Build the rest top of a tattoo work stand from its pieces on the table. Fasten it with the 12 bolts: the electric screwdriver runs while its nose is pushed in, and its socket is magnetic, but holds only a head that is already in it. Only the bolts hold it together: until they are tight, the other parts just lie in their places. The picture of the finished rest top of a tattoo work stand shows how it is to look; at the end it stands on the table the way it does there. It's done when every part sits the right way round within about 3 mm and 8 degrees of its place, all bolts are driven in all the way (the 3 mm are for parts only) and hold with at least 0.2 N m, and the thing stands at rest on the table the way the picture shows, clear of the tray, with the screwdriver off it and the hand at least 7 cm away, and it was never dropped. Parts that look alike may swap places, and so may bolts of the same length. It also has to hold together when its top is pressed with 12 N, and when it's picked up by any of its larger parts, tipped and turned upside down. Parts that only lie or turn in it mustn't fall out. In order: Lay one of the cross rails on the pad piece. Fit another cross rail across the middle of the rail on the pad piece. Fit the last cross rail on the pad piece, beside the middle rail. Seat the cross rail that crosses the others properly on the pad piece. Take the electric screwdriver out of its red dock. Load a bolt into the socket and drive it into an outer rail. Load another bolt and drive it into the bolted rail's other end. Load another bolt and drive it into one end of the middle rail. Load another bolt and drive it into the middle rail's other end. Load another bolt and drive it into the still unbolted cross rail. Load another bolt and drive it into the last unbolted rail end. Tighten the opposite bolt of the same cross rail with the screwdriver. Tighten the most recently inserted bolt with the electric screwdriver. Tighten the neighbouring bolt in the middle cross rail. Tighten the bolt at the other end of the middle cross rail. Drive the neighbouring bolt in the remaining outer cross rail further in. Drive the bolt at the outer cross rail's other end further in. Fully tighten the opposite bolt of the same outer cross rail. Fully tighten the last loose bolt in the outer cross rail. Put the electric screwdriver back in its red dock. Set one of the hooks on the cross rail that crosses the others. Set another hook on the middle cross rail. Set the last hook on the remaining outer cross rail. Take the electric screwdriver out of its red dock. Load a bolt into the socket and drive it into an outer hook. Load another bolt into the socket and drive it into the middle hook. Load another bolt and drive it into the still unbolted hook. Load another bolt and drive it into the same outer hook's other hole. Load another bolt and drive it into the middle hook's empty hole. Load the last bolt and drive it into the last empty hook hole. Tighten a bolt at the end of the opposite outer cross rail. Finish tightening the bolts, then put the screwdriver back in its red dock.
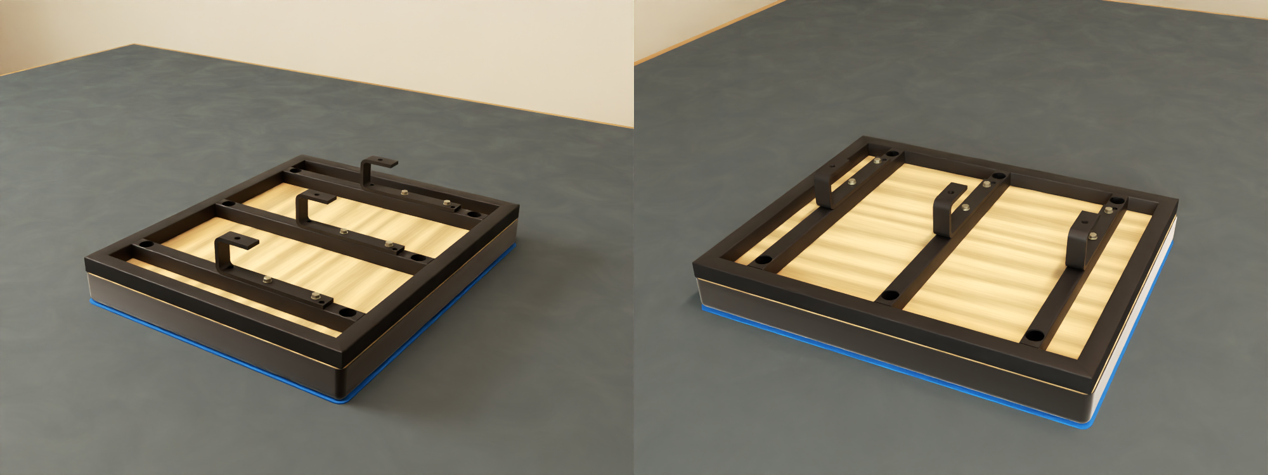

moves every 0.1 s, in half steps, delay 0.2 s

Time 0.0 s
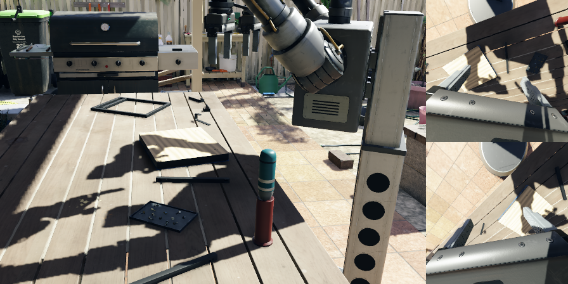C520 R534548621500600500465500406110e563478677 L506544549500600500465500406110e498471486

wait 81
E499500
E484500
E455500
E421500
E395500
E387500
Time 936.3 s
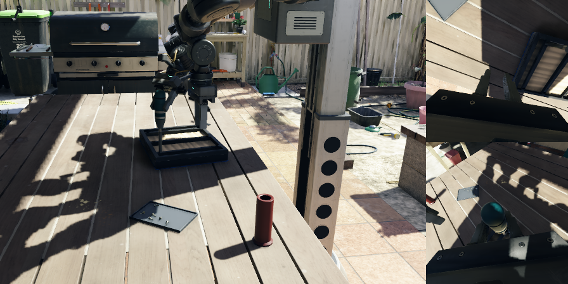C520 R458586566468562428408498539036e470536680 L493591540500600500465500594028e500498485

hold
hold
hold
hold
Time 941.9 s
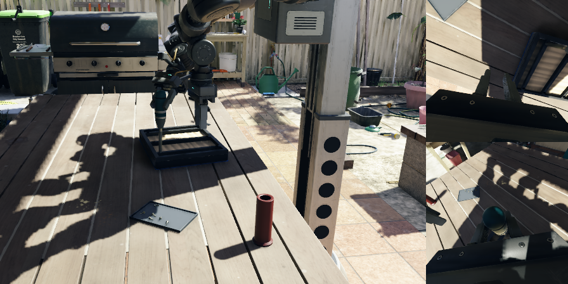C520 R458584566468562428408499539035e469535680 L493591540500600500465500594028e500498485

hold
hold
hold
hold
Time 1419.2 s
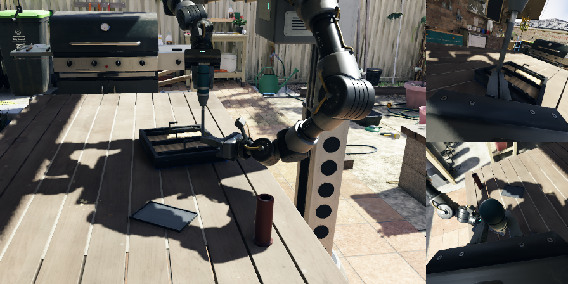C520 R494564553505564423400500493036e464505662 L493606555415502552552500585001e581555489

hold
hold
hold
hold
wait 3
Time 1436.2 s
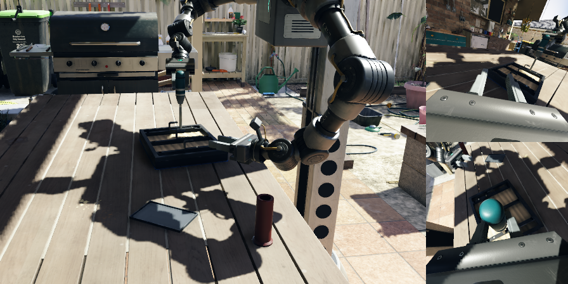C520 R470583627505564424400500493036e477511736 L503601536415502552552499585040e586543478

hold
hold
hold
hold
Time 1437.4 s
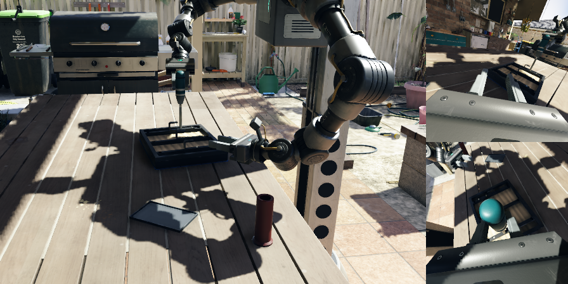C520 R470583627505564424400500493036e477511736 L503601536415502552552499585040e586543478

hold
hold
hold
hold
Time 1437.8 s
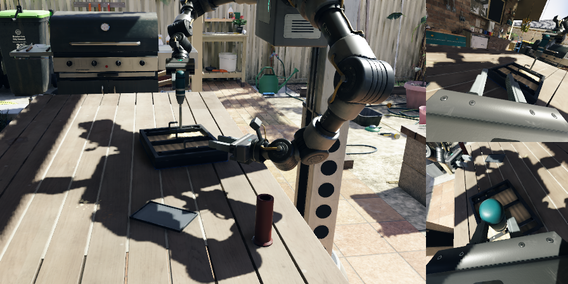C520 R470583627505564424400500493036e477511736 L503601536415502552552499585040e586543478

hold
hold
hold
hold
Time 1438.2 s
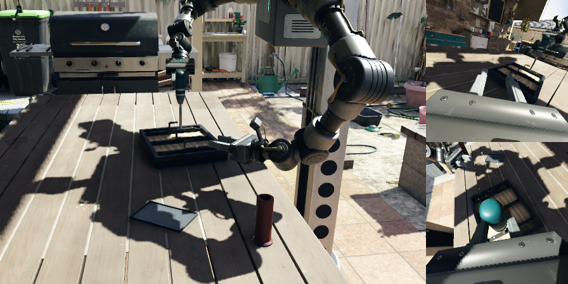C520 R470583627505564424400500493036e477511736 L503601536415502552552499585040e586543478

hold
hold
hold
hold
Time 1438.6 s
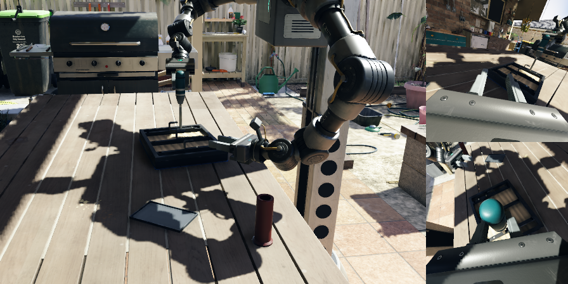C520 R470583627505564424400500493036e477511736 L503601536415502552552499585040e586543478

hold
hold
hold
R500500502
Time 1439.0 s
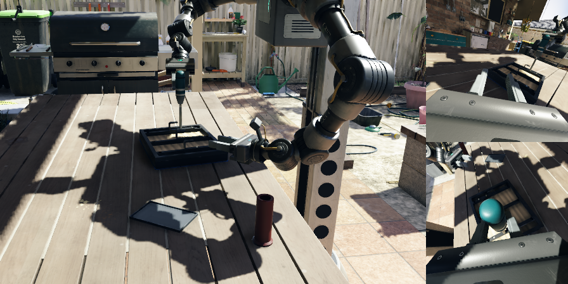C520 R470583627505564424400500493036e477511736 L503601536415502552552499585040e586543478

R500502502
R500506502
R502512500
R500512500500502498500
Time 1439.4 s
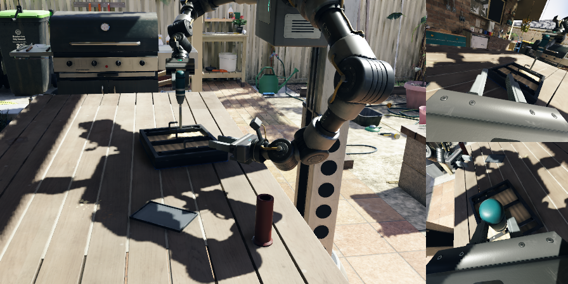C520 R470583627505564423400500493036e478511736 L503601536415502552552499585040e586543478

R500510500
hold
R502508500500502500500
hold
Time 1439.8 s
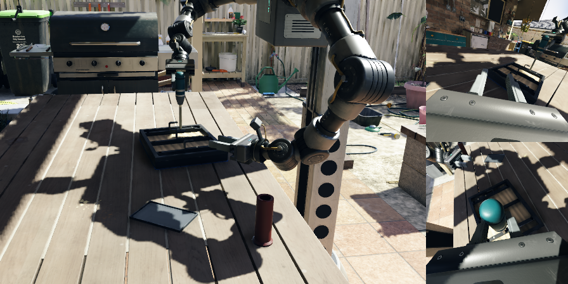C520 R470584627505564423400500494036e478511736 L503601536415502552552499585040e586543478

hold
hold
R502508500500502500500
hold
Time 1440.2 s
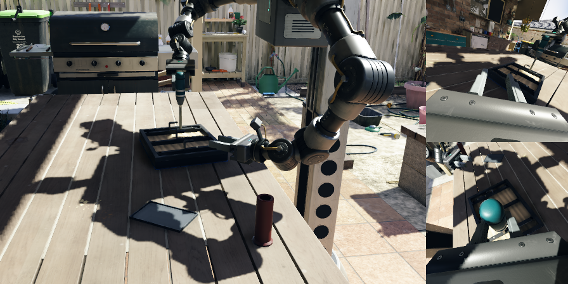C520 R470584627504564423400500495036e478512736 L503601536415502552552499585040e586543478

R502508500500502500500
R500508500500502498500
hold
R500498500500500500500
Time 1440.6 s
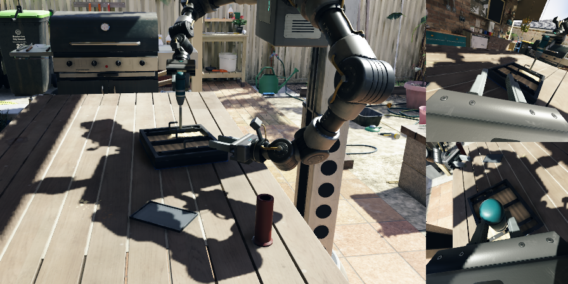C520 R470584627503564423400500495036e478512736 L503601536415502552552499585040e586543478

hold
hold
hold
hold
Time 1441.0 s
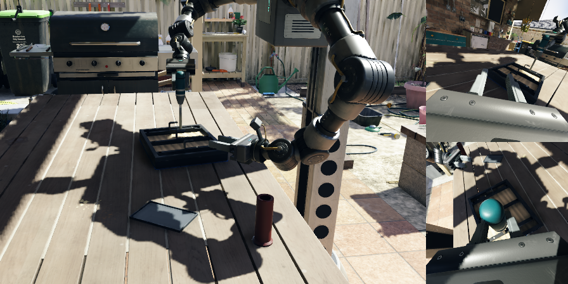C520 R470583627503564423400500495036e478512736 L503601536415502552552499585040e586543478

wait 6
R500500500
R500488500
R498478502
R498476500
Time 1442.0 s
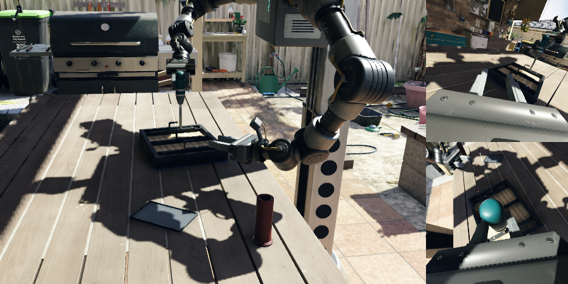C520 R470583627503564423400500495036e478511736 L503601536415502552552499585040e586543478

hold
hold
hold
hold
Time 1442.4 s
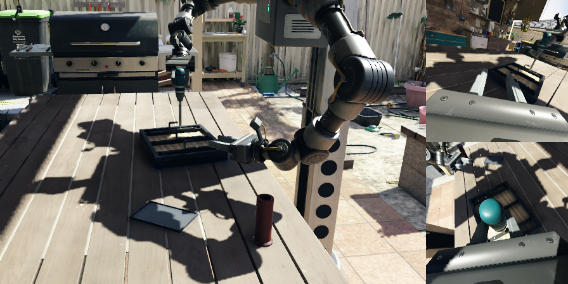C520 R470580627503564423400500495036e478510737 L503601536415502552552499585040e586543478

hold
R502498502
hold
hold
hold
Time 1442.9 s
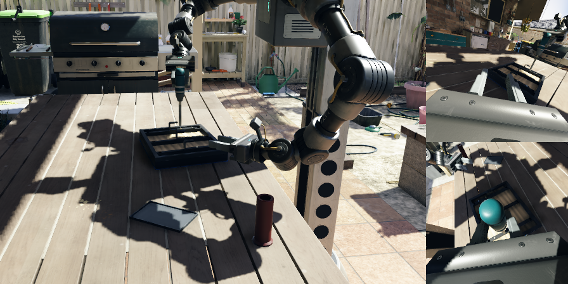C520 R470580627503564423400500495036e478510737 L503601536415502552552499585040e586543478

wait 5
R504498502
R512498503
R523496508
R533496513
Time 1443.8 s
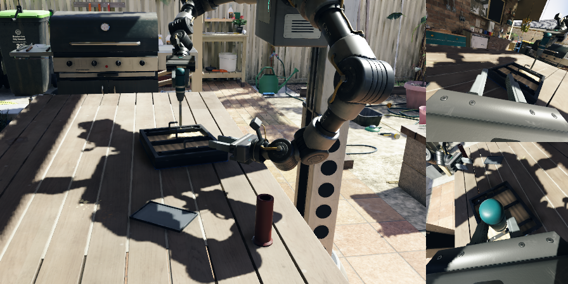C520 R471580627503564423400500495036e478510737 L502601536415502552552499585040e586543478

R542496514
R541498512
R531498511
R521498508
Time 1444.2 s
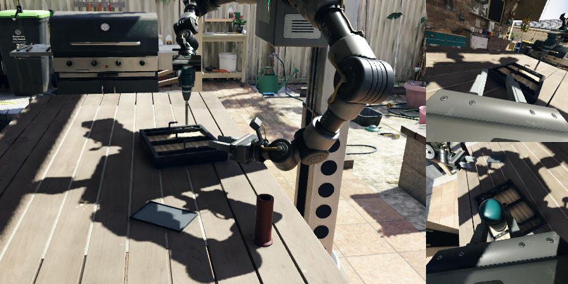C520 R477580629503564423400500496036e480510740 L503601536415502552552499585040e586543478

R510498503
R504498502
hold
hold
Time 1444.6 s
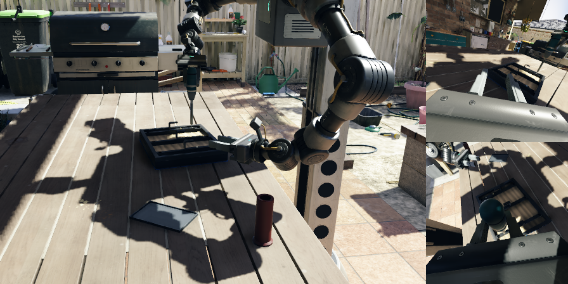C520 R481580631503564423400500495036e482511742 L503601536415502552552499585040e586543478

R500498500
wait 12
R500502500
R500506502
R500510502
R500512502
R500512502
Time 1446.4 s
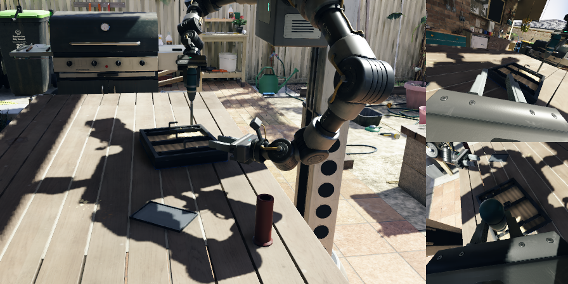C520 R481581631503564423400500495036e482512742 L503601536415502552552499585040e586543478

R500508500
R502504500
hold
hold
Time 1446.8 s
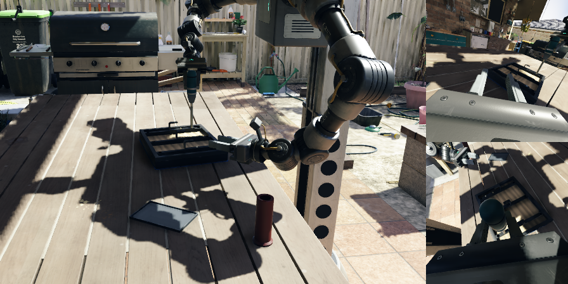C520 R481583631504564423400500495036e483513742 L503601536415502552552499585040e586543478

hold
hold
hold
hold
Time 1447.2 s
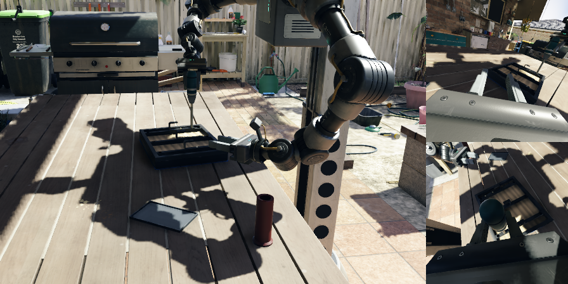C520 R481583631503564423400500495036e483513742 L503601536415502552552499585040e586543478

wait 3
R500500500
R500504500500502500500
R500508500
R500512500500502500500
R500514500
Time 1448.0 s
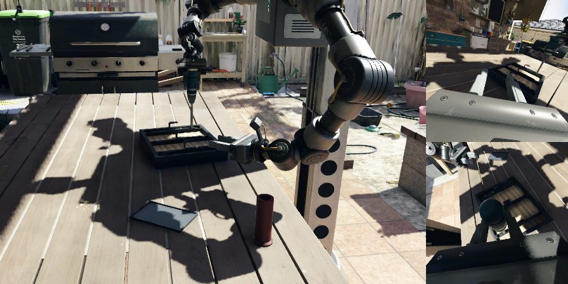C520 R481583631503564423400500496036e483514742 L503601536415502552552499585040e586543478

Re498504496
R500508500500504500500
hold
hold
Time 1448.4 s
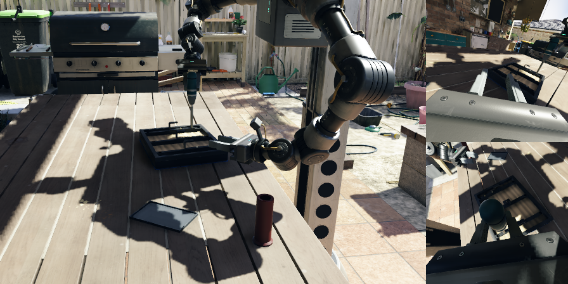C520 R481584631502564423400499497036e483514742 L503601536415502552552499585040e586543478

R500508500500502498500
hold
R500508500500502500500
R500508500500502500500
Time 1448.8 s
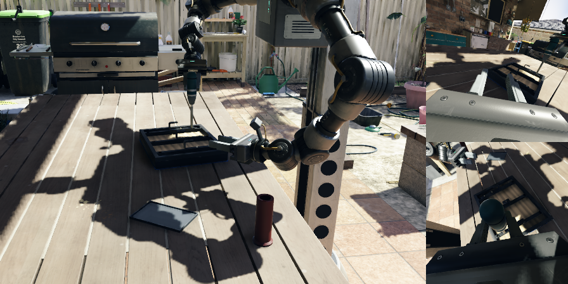C520 R481584631501564423400500498036e483514742 L503601536415502552552499585040e586543478

hold
R500508500500502500500
hold
R500504500500502500500
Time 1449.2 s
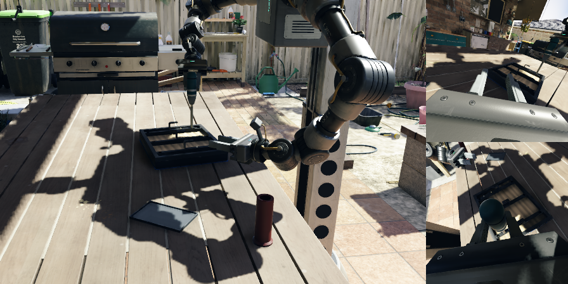C520 R481584631500564423400500499036e483514742 L503601536415502552552499585040e586543478

R500492500
R500484500500502500500
R500488500
R500490500500502500500
